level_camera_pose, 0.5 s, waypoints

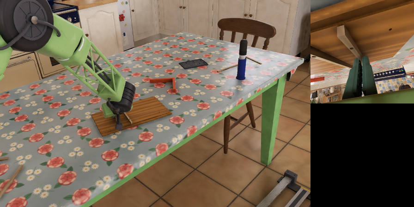R -223 617 994, -30 71 64, -91 0 -42, 4. Base. Camera 633, -4 50 87, 100 7 0
R444654499470571564409500458004 B500500500

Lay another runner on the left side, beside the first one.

R444655498470571564409500458016
